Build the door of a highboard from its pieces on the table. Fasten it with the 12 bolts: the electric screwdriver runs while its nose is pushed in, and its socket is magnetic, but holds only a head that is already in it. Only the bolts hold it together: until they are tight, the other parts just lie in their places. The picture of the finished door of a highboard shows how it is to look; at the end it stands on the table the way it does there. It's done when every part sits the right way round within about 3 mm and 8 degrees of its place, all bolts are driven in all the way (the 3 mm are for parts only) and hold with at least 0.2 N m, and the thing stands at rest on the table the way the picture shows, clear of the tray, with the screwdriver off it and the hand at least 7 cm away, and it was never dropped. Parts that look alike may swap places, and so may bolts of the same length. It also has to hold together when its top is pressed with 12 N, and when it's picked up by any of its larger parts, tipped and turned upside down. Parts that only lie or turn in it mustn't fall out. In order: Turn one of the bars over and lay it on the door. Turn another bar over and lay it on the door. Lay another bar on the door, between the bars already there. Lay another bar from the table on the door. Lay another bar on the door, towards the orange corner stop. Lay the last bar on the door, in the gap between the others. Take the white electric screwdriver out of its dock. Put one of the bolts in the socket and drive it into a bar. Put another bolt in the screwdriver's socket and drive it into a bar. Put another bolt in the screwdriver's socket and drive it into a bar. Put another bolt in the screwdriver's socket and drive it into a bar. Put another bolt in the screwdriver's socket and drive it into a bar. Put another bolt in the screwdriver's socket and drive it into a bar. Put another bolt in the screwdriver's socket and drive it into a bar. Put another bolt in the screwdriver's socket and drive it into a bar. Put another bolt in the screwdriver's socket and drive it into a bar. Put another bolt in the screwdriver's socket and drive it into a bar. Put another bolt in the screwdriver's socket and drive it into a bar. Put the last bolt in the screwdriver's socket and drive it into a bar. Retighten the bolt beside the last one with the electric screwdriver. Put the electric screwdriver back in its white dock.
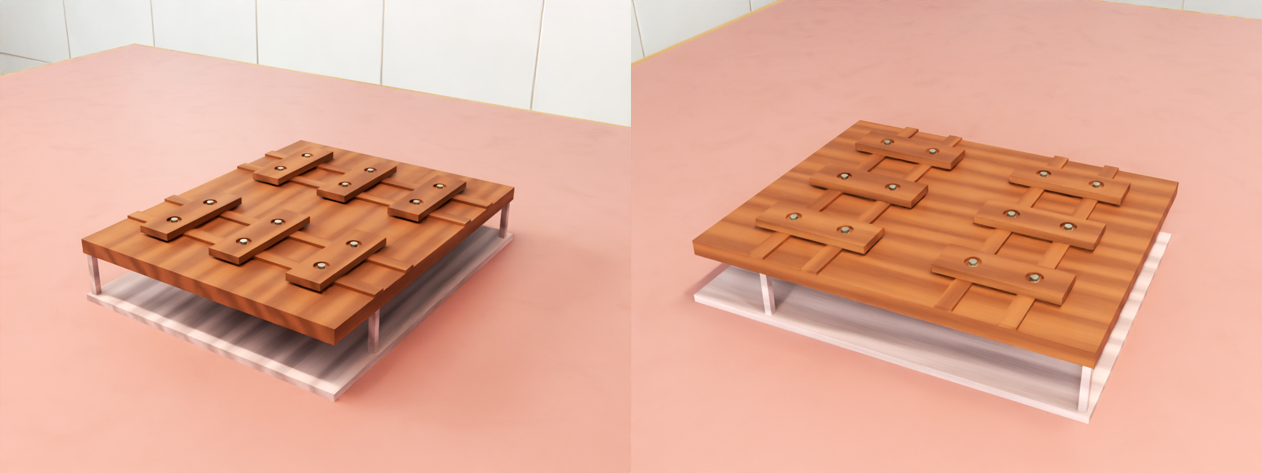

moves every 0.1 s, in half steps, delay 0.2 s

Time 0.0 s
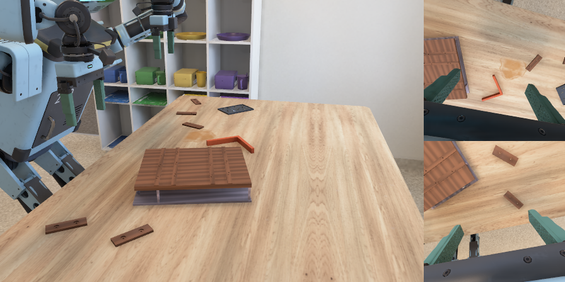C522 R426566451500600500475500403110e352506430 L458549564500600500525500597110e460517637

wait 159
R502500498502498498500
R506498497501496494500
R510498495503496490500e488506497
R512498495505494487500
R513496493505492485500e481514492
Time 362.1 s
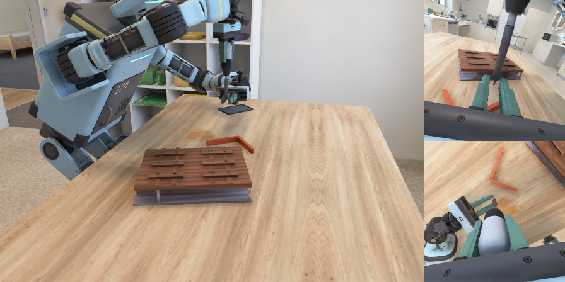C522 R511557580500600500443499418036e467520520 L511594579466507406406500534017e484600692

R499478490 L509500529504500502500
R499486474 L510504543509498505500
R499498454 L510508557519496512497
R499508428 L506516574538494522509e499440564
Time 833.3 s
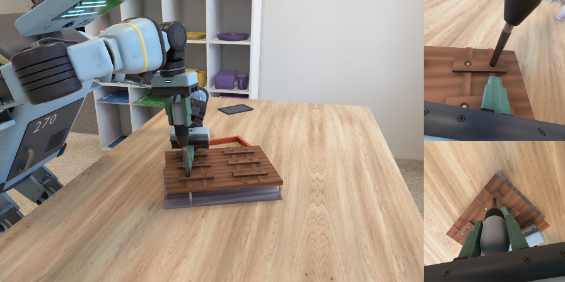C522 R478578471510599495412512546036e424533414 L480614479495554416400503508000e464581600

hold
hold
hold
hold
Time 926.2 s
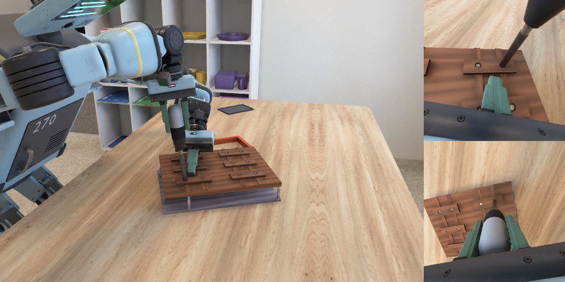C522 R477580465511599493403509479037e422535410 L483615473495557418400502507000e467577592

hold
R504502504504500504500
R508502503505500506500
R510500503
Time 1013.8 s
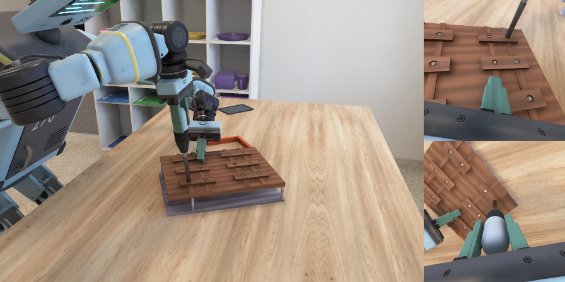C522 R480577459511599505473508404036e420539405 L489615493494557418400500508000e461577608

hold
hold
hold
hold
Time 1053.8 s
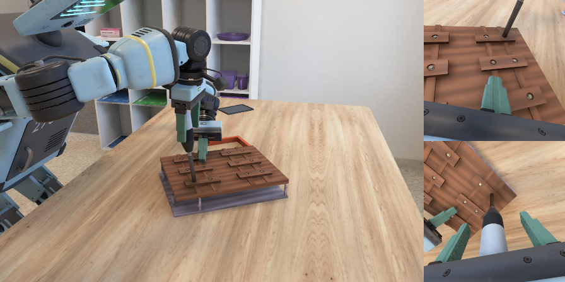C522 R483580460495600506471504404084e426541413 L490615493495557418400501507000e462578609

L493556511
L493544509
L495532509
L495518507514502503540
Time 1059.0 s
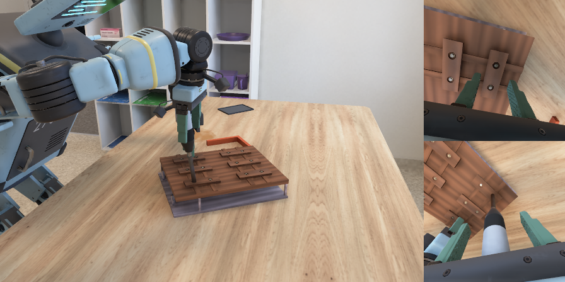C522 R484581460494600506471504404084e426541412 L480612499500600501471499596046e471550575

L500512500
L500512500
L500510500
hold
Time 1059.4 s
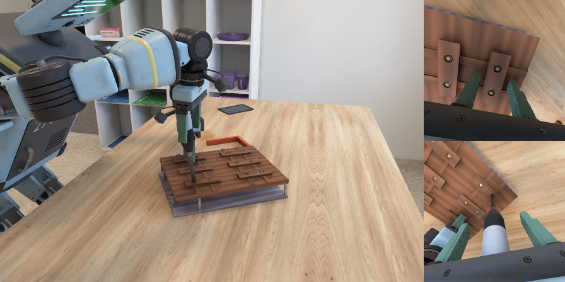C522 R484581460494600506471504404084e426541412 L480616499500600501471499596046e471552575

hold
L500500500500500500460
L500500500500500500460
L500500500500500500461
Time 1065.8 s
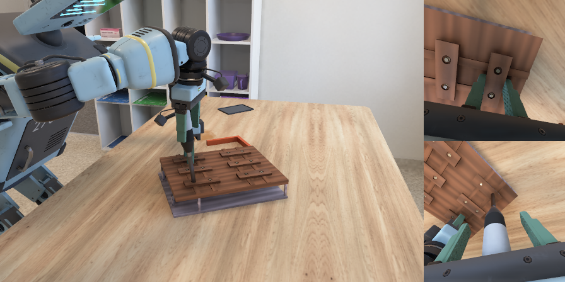C522 R484580460495600506471504404084e426541412 L481617499500600500471500596029e471553575

hold
hold
hold
hold
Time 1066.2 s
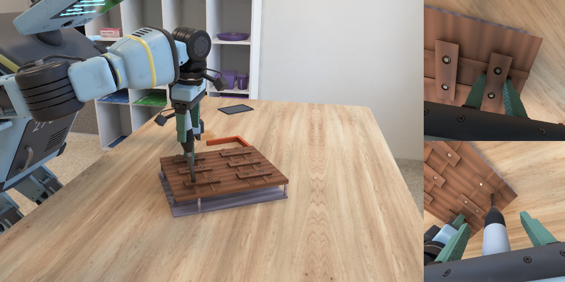C522 R484580460495600506471504404084e426541412 L481617499500600500471500596029e471553575

hold
hold
hold
hold
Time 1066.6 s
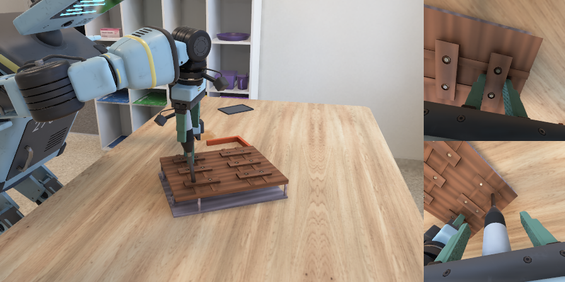C522 R484580460495600506471504404084e426541412 L481617499500600500471500596029e471553575

hold
hold
hold
hold
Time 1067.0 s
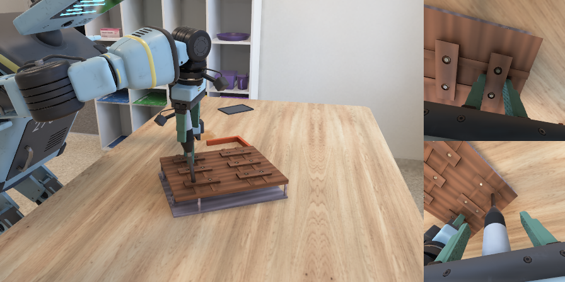C522 R484580460495600506471504404084e426541412 L481617499500600500471500596029e471553575

hold
hold
hold
R504504500498500498500
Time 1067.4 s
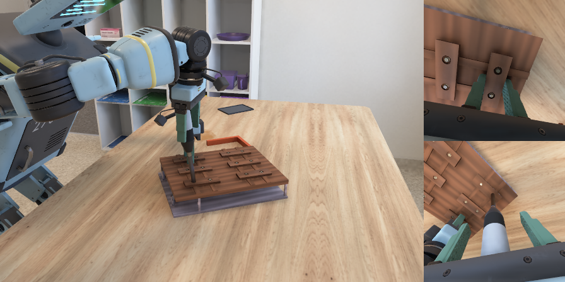C522 R484580460495600506471504404084e426541412 L481617499500600500471500596029e471553575

R502504500497500492500
R500502500496500484500
R498502502494500479500
R498504502494494481486
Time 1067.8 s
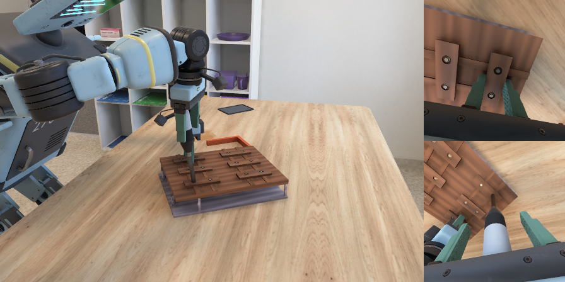C522 R483581461499600504472504404084e424540410 L481617499500600500471500596029e471553575

R500504500495482488500
R504504498496468496500
R506502499496454500500
R504504500494446501500
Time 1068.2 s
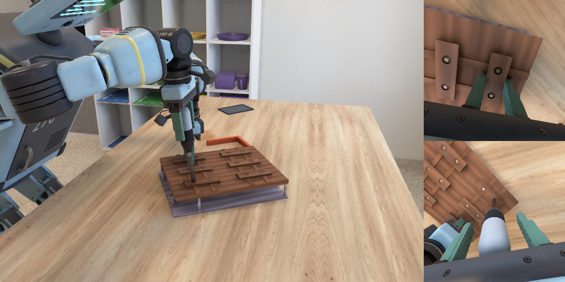C522 R482581461511599501481503402070e422540407 L481617499500600500471500596029e471553575

R504504500494448501500
R504504500496458500500
R504504500498472500500
R504504498498484500460
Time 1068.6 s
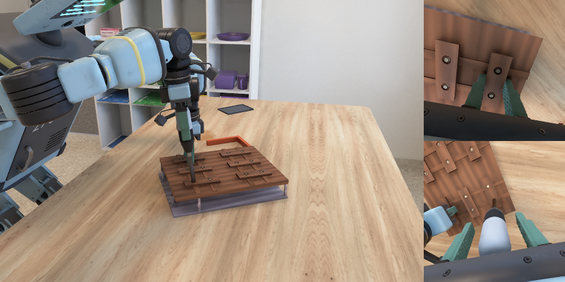C522 R482580461511599501519499402070e423541407 L481617499500600500471500596029e471553575

R506502497498494500460
R506502499500500500460
R504502500500500500460
R504504498500500502463
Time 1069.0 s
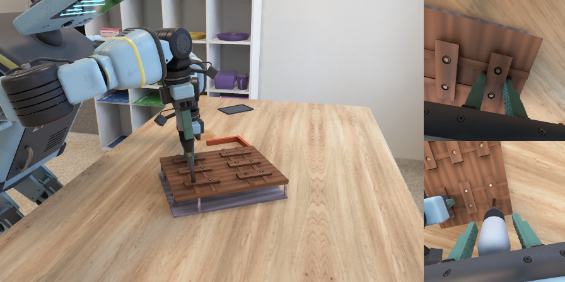C522 R482580461511599501529497404044e423541407 L481617499500600500471500596029e471553575

hold
hold
hold
hold
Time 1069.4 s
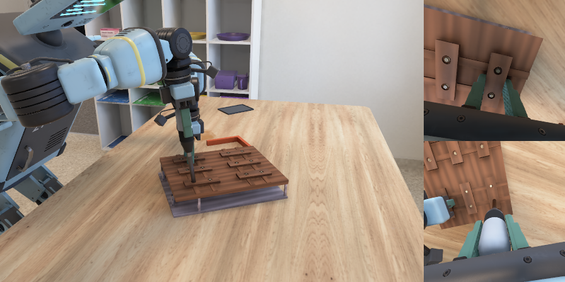C522 R482580461512599501529498404036e422541407 L481617499500600500471500596029e471553575

hold
hold
hold
R506504495502500504500
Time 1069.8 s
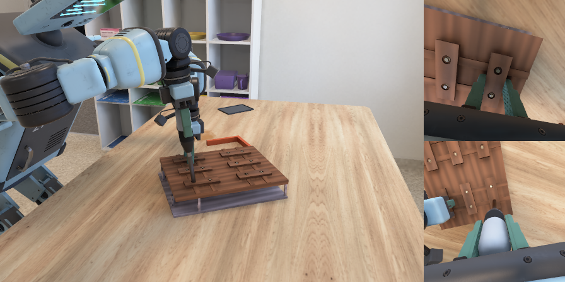C522 R482580461512599501529498404036e422541407 L481617499500600500471500596029e471553574

R507504491
R507504487505500506500
R507504487504500504500
R509504485
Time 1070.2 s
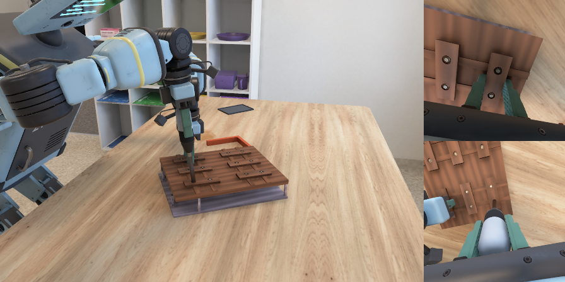C522 R482580461511599503530499404036e422542406 L481617499500600500471500596029e471553574

R509502485502500504500e498496498
Le500512498
hold
hold
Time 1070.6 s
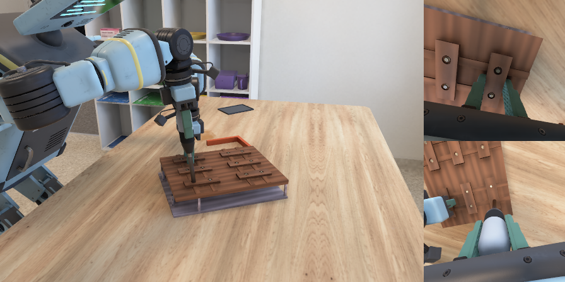C522 R483580459511599506530503405036e421541405 L481617499500600500471500596029e471553574

hold
R507506489
R507504489
hold
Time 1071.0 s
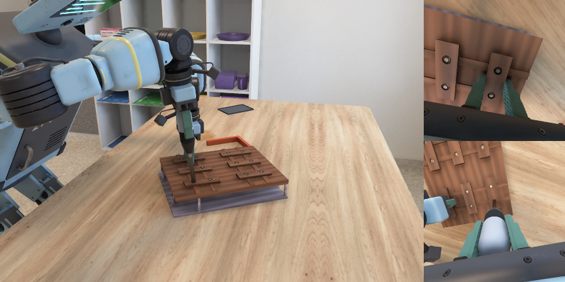C522 R483580459511599507530503405036e421541405 L481617499500600500471500596029e471552574

hold
hold
R509504487498500504500
R508504483501500506500
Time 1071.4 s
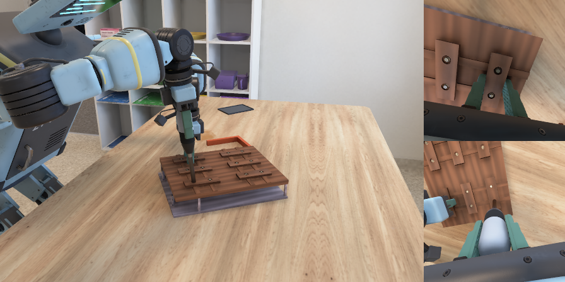C522 R483580459511599507530503405036e421541405 L481617499500600500471500596029e471552574

R512504479503500506500
R512504477503502506500
R513504474503502506500
R513504473503502506500
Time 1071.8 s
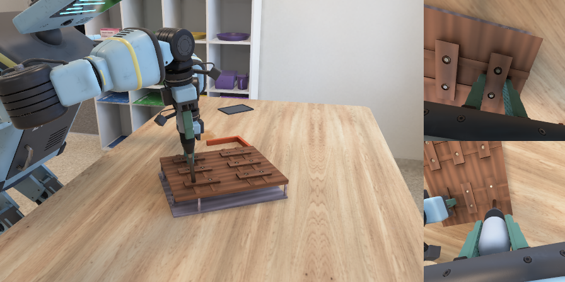C522 R483580458510599509531505405036e421542404 L481617499500600500471500596029e471552574

R513504473503502506500
hold
R513504474501502506500
hold
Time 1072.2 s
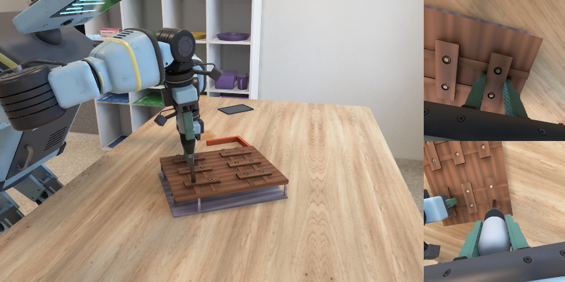C522 R483580458509599510532507405036e420542404 L481617499500600500471500596029e471552574

hold
hold
hold
hold
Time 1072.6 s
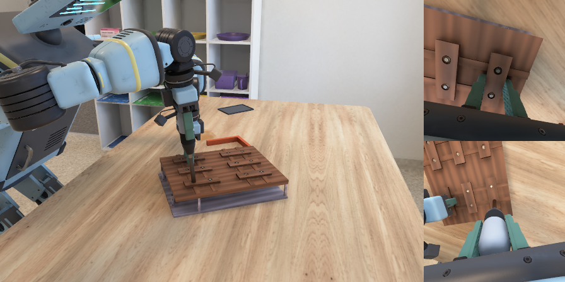C522 R483580458509599511532507405036e420542404 L481617499500600500471500596029e471552574

hold
R513504474501502506500
R515504472
R515502470503502508500
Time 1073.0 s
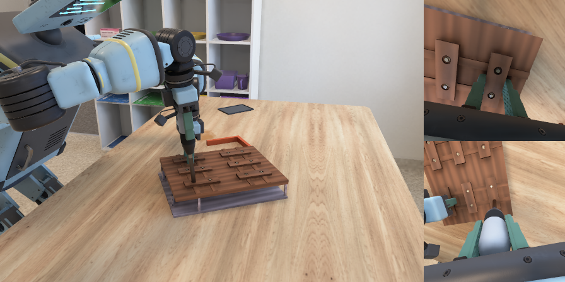C522 R483580458509599511532507405036e420542404 L481617499500600500471500596029e471552574

R517502468
R517502466505504508500
R518502464505504508500
R518502464
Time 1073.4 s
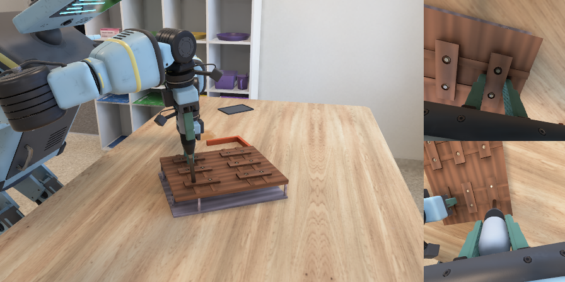C522 R484580457509599512532508406036e420543404 L481617499500600500471500596029e471552574

R515502468505502506500
hold
hold
hold
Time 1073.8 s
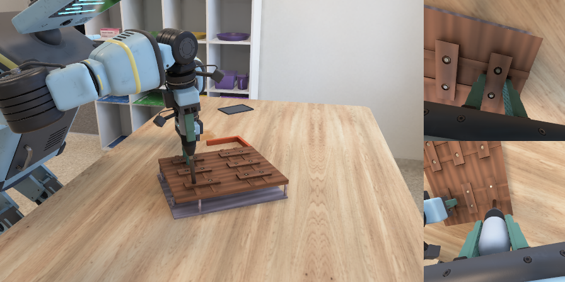C522 R484580456508599512532509406036e420543403 L480617497500600500469500595029e471552573

hold
R516502476
hold
hold
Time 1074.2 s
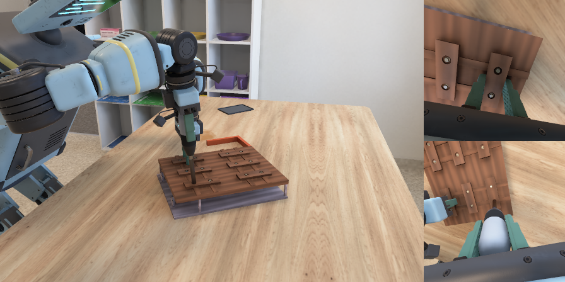C522 R484580455508599513532509406036e420543403 L480617497500600500469500595029e471552573

hold
R517502474505502508500
R517502470
R517502468507502507500
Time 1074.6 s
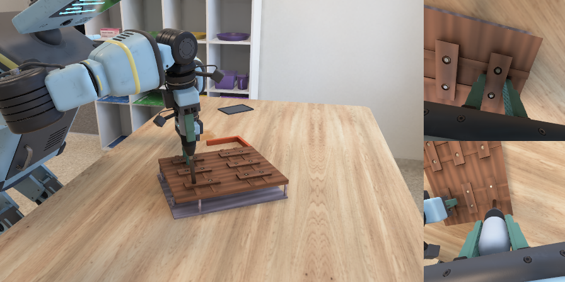C522 R484580455508599513532510406036e420543403 L480617497500600500469500595029e471552573

R519502466
R519502466507504507500
R518502464509504507500
hold
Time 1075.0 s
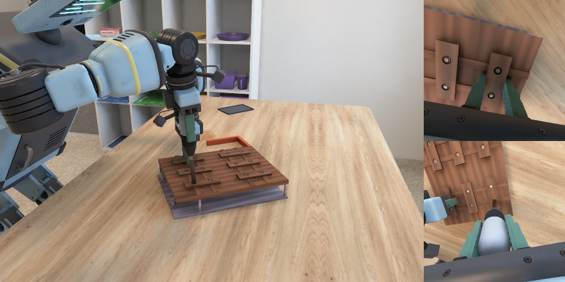C522 R484580455507599514533511406036e420543403 L480617497500600500469501595029e471552573

R519502466507504507500
hold
hold
hold
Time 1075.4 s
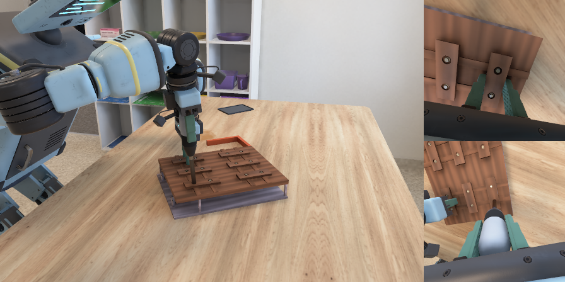C522 R484580455507599515533512406036e420543403 L480617497500600500470500595029e471552573

hold
hold
hold
hold
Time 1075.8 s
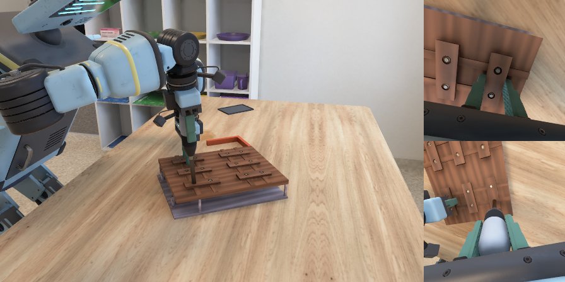C522 R484580455507599515533512406036e420543403 L480617497500600499470501595029e471552573

R519502466
R520502464507502507500
R520502462
R520502460509504509500
